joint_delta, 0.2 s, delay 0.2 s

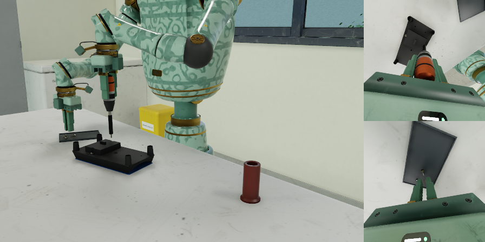R joints 35 15 -44 82 70 -116 70, 453 -135 43, 0 -1 -100, -15 99 -1, 10. L joints 55 26 -59 107 110 -138 58, 422 114 197, 0 0 -100, -87 -50 0, 36. Torso joints 388. Base. Camera 968 1070 395, -64 -72 -25, -75 66 0

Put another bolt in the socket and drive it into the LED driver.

L490505506502495505489490
